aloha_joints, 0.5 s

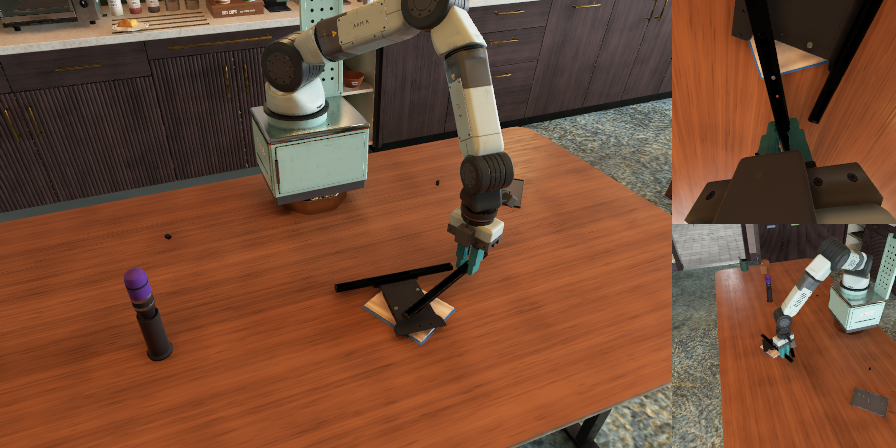R joints -41 59 -24 93 36 36 65, 475 192 831, 0 0 -100, -92 -40 0, 18. Camera 1099 -329 1505, -76 28 -59, 35 94 -1
[-0.721, 1.033, -0.417, 1.615, 0.627, 0.633, 1.131, 0.19]

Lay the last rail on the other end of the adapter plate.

[-0.610, 1.119, -0.512, 1.453, 0.693, 0.752, 1.361, 0.00]
